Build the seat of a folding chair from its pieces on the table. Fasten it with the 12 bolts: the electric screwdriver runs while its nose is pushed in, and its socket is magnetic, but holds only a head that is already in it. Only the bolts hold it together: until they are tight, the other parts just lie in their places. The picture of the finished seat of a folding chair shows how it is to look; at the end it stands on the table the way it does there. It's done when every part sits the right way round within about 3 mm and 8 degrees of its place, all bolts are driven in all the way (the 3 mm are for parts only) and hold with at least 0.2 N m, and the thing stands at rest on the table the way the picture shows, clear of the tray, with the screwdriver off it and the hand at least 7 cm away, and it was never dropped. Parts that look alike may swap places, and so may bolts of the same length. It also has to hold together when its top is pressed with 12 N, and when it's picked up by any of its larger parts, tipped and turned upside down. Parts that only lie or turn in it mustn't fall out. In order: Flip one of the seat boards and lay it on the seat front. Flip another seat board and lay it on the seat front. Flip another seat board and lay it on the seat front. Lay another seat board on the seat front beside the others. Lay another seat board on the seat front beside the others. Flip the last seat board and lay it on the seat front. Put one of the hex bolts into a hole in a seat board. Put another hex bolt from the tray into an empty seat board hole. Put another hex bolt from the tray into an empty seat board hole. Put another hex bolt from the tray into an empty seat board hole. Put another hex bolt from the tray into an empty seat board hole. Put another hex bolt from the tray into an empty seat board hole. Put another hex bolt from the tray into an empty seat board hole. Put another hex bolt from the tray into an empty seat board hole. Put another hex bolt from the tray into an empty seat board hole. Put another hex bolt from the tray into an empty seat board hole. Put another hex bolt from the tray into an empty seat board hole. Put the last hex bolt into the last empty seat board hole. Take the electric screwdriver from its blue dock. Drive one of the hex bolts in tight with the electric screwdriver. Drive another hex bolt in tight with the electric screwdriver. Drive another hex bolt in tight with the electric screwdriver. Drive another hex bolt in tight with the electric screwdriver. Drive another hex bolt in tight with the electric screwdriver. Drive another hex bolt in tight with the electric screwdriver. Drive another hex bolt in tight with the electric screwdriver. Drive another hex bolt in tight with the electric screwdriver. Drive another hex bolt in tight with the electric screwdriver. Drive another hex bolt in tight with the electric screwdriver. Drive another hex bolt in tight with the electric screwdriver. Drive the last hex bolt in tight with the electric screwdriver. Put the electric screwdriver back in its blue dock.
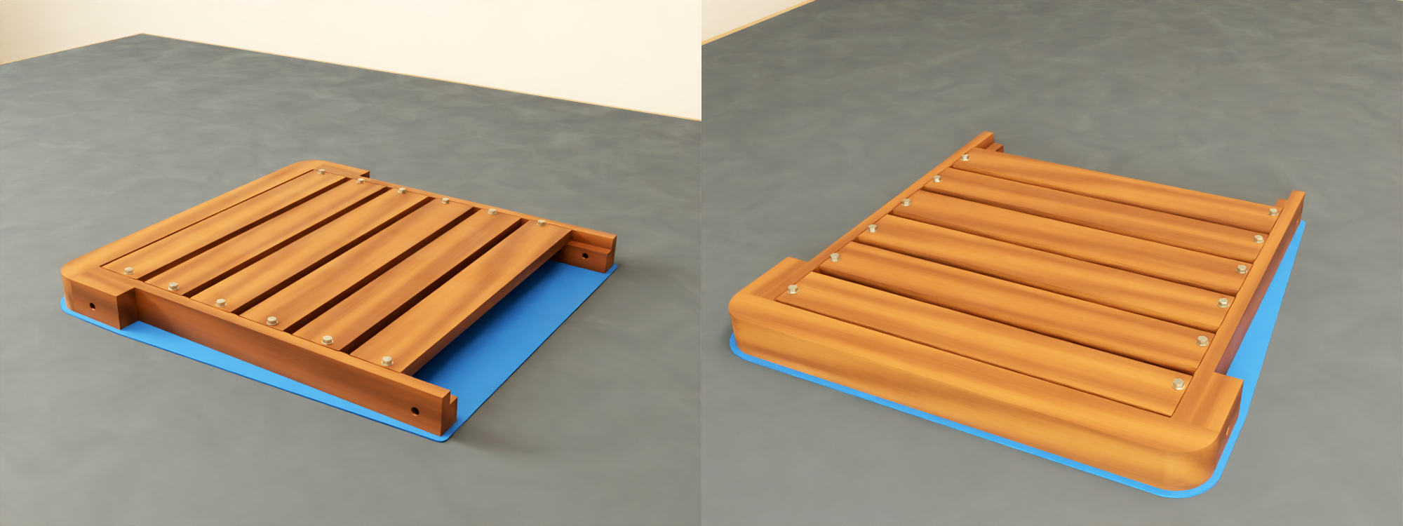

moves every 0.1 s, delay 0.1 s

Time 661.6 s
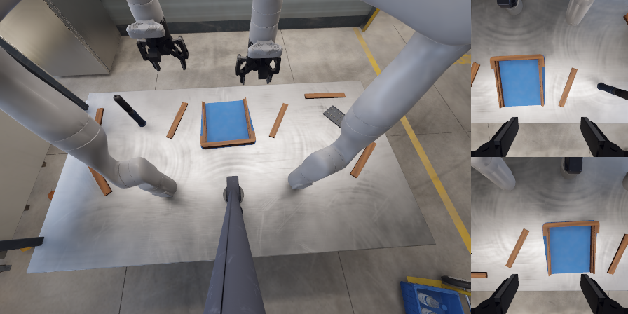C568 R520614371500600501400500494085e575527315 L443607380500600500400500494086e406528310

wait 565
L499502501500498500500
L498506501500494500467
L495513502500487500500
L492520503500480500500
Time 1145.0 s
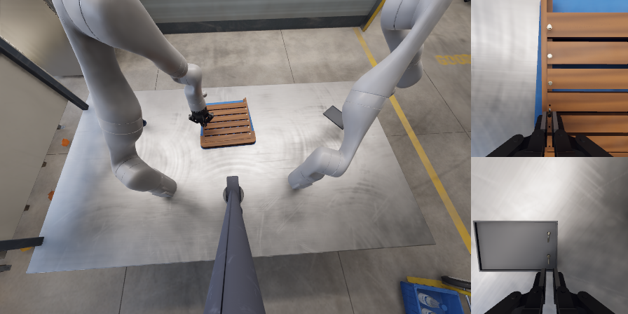C568 R657692379501600498564497423014e602555369 L457687372500600499599500511006e447541332

R500516503493500495495 L500507500
R500514501496500496500 L500506500
R501509500498500498500 L500505500
R497505502 L500503500
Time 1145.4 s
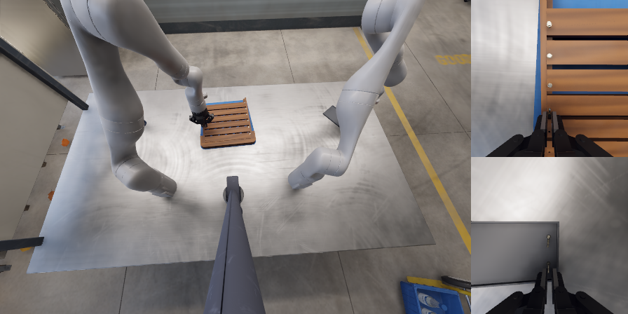C568 R657698379506599490564489424007e598561376 L457689372500600499599500511006e448542334

R499501502
R498500502
R499501502503500502500
R499501501506500505500
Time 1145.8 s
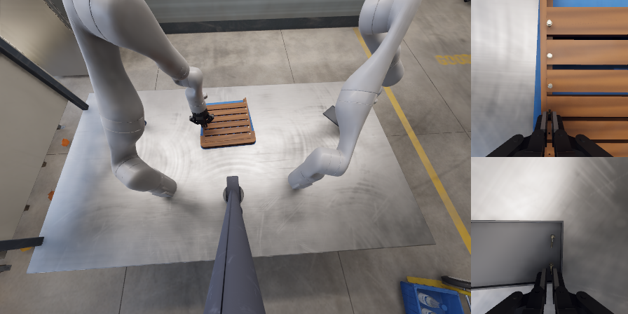C568 R656698380505599492564490424007e599561375 L457690372500600499599500511006e448542335

R501501499506500506500
R500501499505500505500 L500500500
R500501500504500503500
hold
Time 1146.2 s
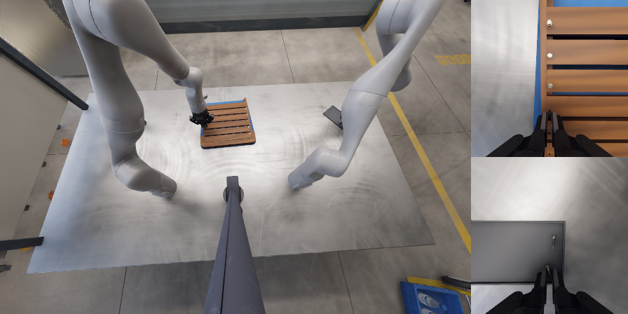C568 R657698380499600499564500423007e607559370 L457690372500600499599500511006e448542335

hold
hold
R500501500500500500495
hold
hold
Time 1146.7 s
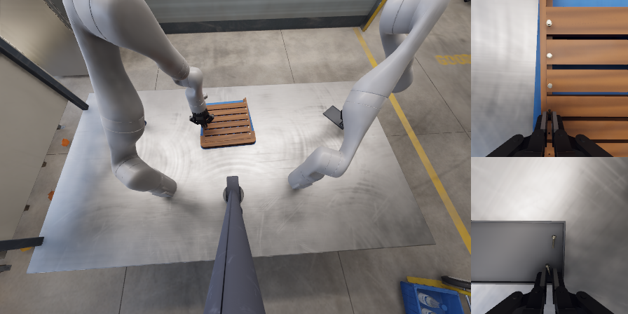C568 R657698380499600500564501424002e607558370 L457690372500600499599500511006e448542335

hold
hold
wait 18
R499497500 L500501500
R499492500 L500502500
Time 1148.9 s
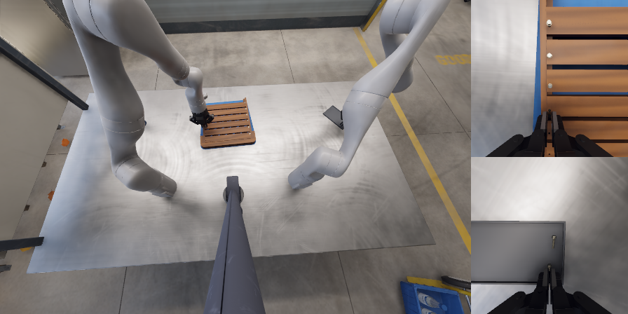C568 R656698380498600499564501424002e607558370 L457690372500600499599500511006e448542335

R500482500 L500504500
R500474500 L500504500500500500515
R493470501500496501500 L500503500500500500506
R483473500500490504500
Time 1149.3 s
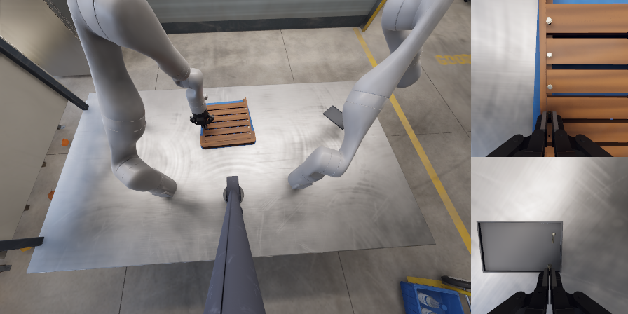C568 R656690380499600500565501424002e604555367 L457691372500600499599500511007e448543336

R472478500501484506500 L500500500
R462484500502479508500e490484482
R455487500502475509500 L500497500
R452487500502474509500 L500493500
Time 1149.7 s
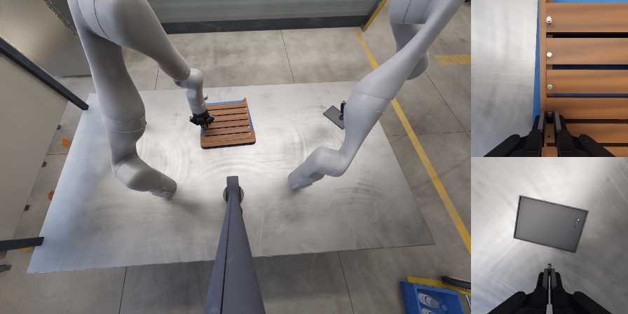C568 R640680380488599500585511448002e599545357 L457691372500600499599500511012e448543336

R452487500503474509500 L506485500500500498500
R452487500504475510500 L513477500500500496500
R453488500505475510500 L525472501501501494500
R454488502507475510500 L536469502501501492500
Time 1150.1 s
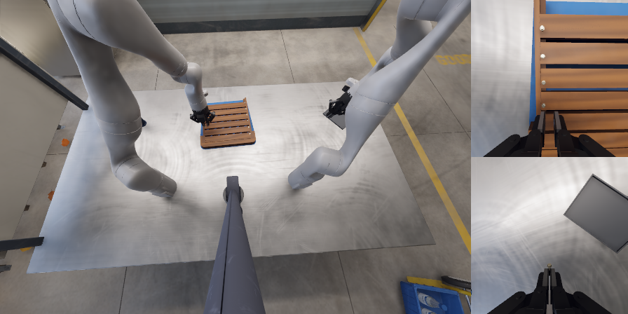C568 R620675380475597499596524484002e596540349 L463682372505600500599495510012e444538329

R453488501507475510500 L543469501500501490500
R453486501508476510500 L544469501500501488500
R453486501508476510500 L543470500501501488500
R455487501509476510500 L543468501501501488500
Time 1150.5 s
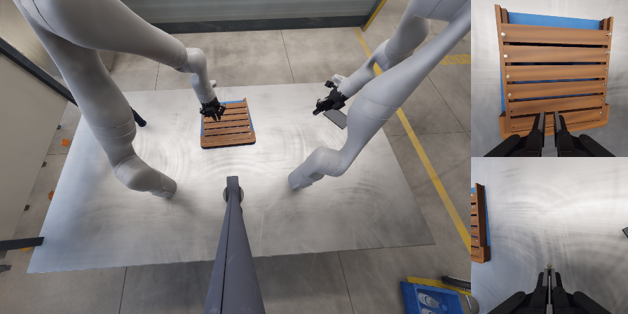C568 R600669380463593498590537522002e595536342 L481669373521598501597479509012e439535323

R455487502510476510500 L543468500500501488500
R455486502512477510500e496496492 L543469500501501488500
R454486501512478511500 L543470499501501488500
R453487501513478511500 L544469499501501488500
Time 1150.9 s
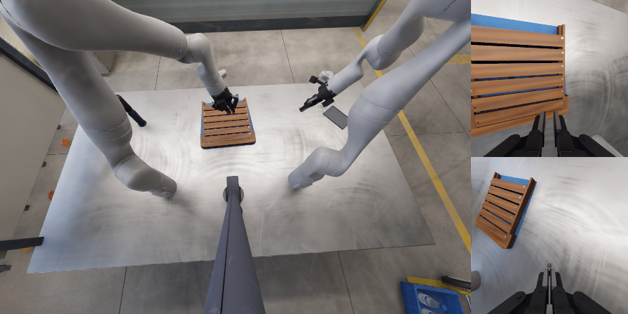C568 R583664381452588498573541554002e594535339 L498657372535594502593465507012e437533320

R453487501514478510500 L542469499501500488500
R453487501514479510500 L541469499501501489500e500498495
R454487501514479510500 L534474499500501491500
R454487501515480511500 L524483500500500493500
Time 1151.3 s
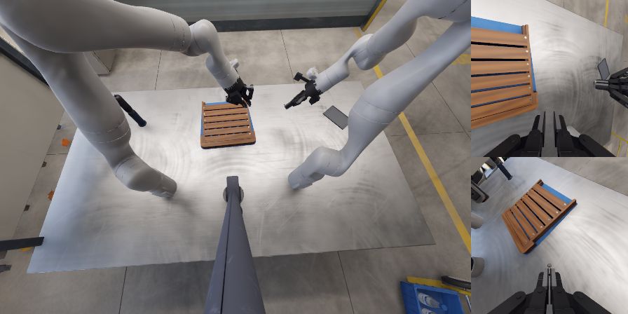C568 R560658381440580497541535584002e593534337 L517643372550586502586450505012e436532318

R453488500517481511500 L513492500
R454489500517482511500 L505497501500500498500
R455489500517482510500
R457489500517483510500
